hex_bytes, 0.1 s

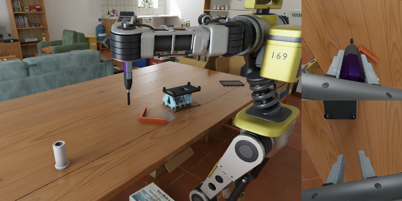R 287 289 1307, 0 100 0, -72 1 69, 30. L -88 269 919, -1 100 0, -26 0 96, 32. Base. Camera 520, 0 38 92, 100 -1 0

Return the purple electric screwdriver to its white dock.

800800800800800800BAF8E57557FD800800800CCD800800800
